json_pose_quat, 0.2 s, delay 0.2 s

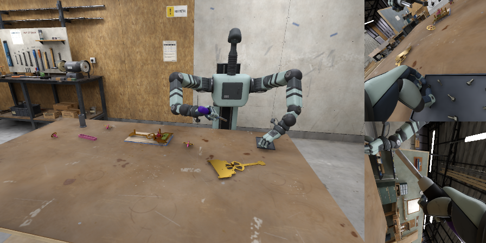R 639 -165 196, 76 47 -44, -2 69 72, 0, tips 30 55 86, 17 30 59, 5 30 59, -8 26 55. L 530 123 2, -18 -18 -97, -53 85 -6, 5, tips 14 -27 91, 15 -52 91, 6 -36 62, -8 -34 55. Base. Camera 1568 -277 526, -94 -6 -34, -6 100 0
{"right": {"position": [0.639, -0.165, 0.196], "rotation": [0.390, 0.158, 0.834, 0.357], "gripper": 0.000, "thumb": [0.030, 0.055, 0.086], "index": [0.017, 0.030, 0.059], "middle": [0.005, 0.030, 0.059], "ring": [-0.008, 0.026, 0.055]}, "left": {"position": [0.530, 0.123, 0.002], "rotation": [0.114, 0.271, -0.954, 0.062], "gripper": 0.005, "thumb": [0.014, -0.027, 0.091], "index": [0.015, -0.052, 0.091], "middle": [0.006, -0.036, 0.062], "ring": [-0.008, -0.034, 0.055]}, "base": [0.000, 0.000, 0.000]}

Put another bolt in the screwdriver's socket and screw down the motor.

{"right": {"position": [0.638, -0.165, 0.197], "rotation": [0.388, 0.158, 0.835, 0.356], "thumb": [0.028, 0.061, 0.081], "index": [0.018, 0.037, 0.044], "middle": [0.005, 0.037, 0.047], "ring": [-0.009, 0.036, 0.040]}, "left": {"position": [0.529, 0.123, 0.000], "gripper": 0.000, "thumb": [0.014, -0.031, 0.091], "index": [0.015, -0.048, 0.092], "middle": [0.005, -0.036, 0.062], "ring": [-0.008, -0.034, 0.054]}}
